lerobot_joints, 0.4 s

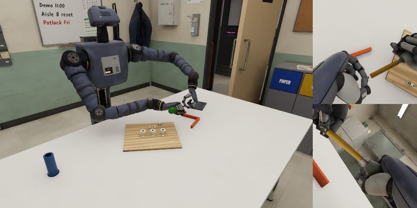R joints 36 -2 -72 81 -46 -47 61, 572 188 96, 76 15 -63, 49 51 71, 0, tips 37 65 102, 19 35 73, 5 33 73, -9 29 69, -21 28 68. L joints 55 74 -72 98 104 -49 37, 485 301 95, -30 -65 -69, -89 -6 45, 0, tips 18 -40 105, 19 -54 107, 7 -44 66, -10 -41 60, -21 -40 54. Torso joints 666. Camera 1186 -616 624, -66 63 -41, 69 73 0
{"right_j1.pos": 36.2, "right_j2.pos": -1.6, "right_j3.pos": -72.2, "right_j4.pos": 81.1, "right_j5.pos": -46.2, "right_j6.pos": -46.8, "right_j7.pos": 61.3, "right_grip.pos": 0, "right_thumb_x.pos": 36.6, "right_thumb_y.pos": 65.3, "right_thumb_z.pos": 101.7, "right_index_x.pos": 19.3, "right_index_y.pos": 34.5, "right_index_z.pos": 72.7, "right_middle_x.pos": 5.3, "right_middle_y.pos": 33.3, "right_middle_z.pos": 72.8, "right_ring_x.pos": -8.6, "right_ring_y.pos": 28.9, "right_ring_z.pos": 69.3, "right_little_x.pos": -20.7, "right_little_y.pos": 28.0, "right_little_z.pos": 68.1, "left_j1.pos": 55.3, "left_j2.pos": 73.9, "left_j3.pos": -72.2, "left_j4.pos": 97.9, "left_j5.pos": 103.5, "left_j6.pos": -49.1, "left_j7.pos": 37.4, "left_grip.pos": 0, "left_thumb_x.pos": 17.7, "left_thumb_y.pos": -40.4, "left_thumb_z.pos": 105.2, "left_index_x.pos": 18.9, "left_index_y.pos": -53.6, "left_index_z.pos": 107.4, "left_middle_x.pos": 6.8, "left_middle_y.pos": -43.8, "left_middle_z.pos": 66.4, "left_ring_x.pos": -9.8, "left_ring_y.pos": -41.2, "left_ring_z.pos": 59.8, "left_little_x.pos": -21.5, "left_little_y.pos": -40.1, "left_little_z.pos": 53.9, "t1.pos": 666.4}

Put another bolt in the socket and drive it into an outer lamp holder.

{"right_j1.pos": 38.1, "right_j2.pos": -1.6, "right_j3.pos": -74.8, "right_j4.pos": 80.8, "right_j5.pos": -44.8, "right_j6.pos": -48.7, "right_j7.pos": 62.9, "right_grip.pos": 0, "right_thumb_x.pos": 33.6, "right_thumb_y.pos": 70.3, "right_thumb_z.pos": 99.7, "right_index_x.pos": 21.3, "right_index_y.pos": 45.5, "right_index_z.pos": 55.7, "right_middle_x.pos": 5.2, "right_middle_y.pos": 41.3, "right_middle_z.pos": 53.9, "right_ring_x.pos": -10.1, "right_ring_y.pos": 42.0, "right_ring_z.pos": 47.4, "right_little_x.pos": -22.7, "right_little_y.pos": 40.3, "right_little_z.pos": 44.4, "left_j1.pos": 55.3, "left_j2.pos": 73.9, "left_j3.pos": -72.2, "left_j4.pos": 98.0, "left_j5.pos": 103.5, "left_j6.pos": -49.1, "left_j7.pos": 37.4, "left_grip.pos": 0, "left_thumb_x.pos": 17.6, "left_thumb_y.pos": -42.3, "left_thumb_z.pos": 104.1, "left_index_x.pos": 19.0, "left_index_y.pos": -52.5, "left_index_z.pos": 107.1, "left_middle_x.pos": 6.8, "left_middle_y.pos": -43.9, "left_middle_z.pos": 66.3, "left_ring_x.pos": -9.8, "left_ring_y.pos": -41.3, "left_ring_z.pos": 59.6, "left_little_x.pos": -21.0, "left_little_y.pos": -40.1, "left_little_z.pos": 54.6, "t1.pos": 666.4}
